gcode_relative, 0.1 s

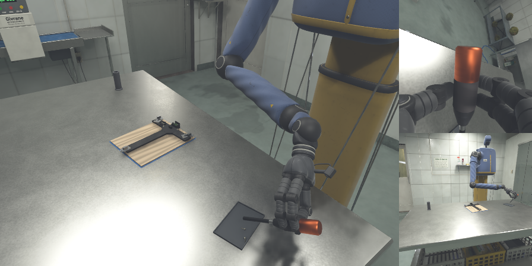R 618 295 118, 67 49 -55, 69 -13 72, 28, tips 0 -26 176, 15 24 177, -15 24 178. Base. Camera 1064 524 669, -48 -69 -54, -82 57 0

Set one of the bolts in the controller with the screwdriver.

G91 G1 X0.0 Y5.4 Z-5.6 A-0.5 B-0.1 C-0.1 S12.8
